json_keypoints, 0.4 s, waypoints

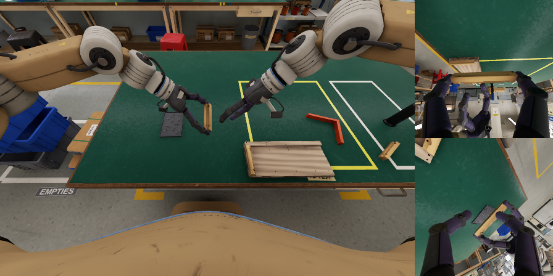R 399 -69 168, -4 58 -81, -58 65 49, 45, tips 0 -31 146, 0 30 147. L 423 5 149, 0 -70 -71, 100 0 0, 113, tips 0 65 147, 0 -65 147. Base. Head 0 57. Camera 100 0 512, 54 0 -84, 0 -100 0
{"right": {"points": [403.4, -138.9, 265.2, 417.7, -90.1, 151.8, 379.7, -48.1, 183.7], "thumb": [0.0, -31.2, 146.1], "index": [0.0, 30.3, 146.9]}, "left": {"points": [423.1, 89.9, 234.1, 489.4, 5.4, 148.6, 356.1, 5.3, 149.2], "thumb": [0.0, 65.1, 146.7], "index": [0.0, -64.7, 147.5]}, "base": [0.0, 0.0, 0.000], "head": [0.001, 0.996]}

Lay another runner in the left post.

{"right": {"points": [415.5, -129.7, 269.4, 419.8, -73.7, 158.2, 408.7, -24.8, 202.5], "thumb": [0.0, -31.5, 146.1], "index": [0.0, 31.4, 146.9]}, "left": {"points": [423.1, 89.9, 234.1, 481.8, 5.5, 148.6, 363.6, 5.4, 149.2], "thumb": [0.0, 47.2, 149.1], "index": [0.0, -36.8, 150.4]}, "base": [0.0, 0.1, 0.000]}
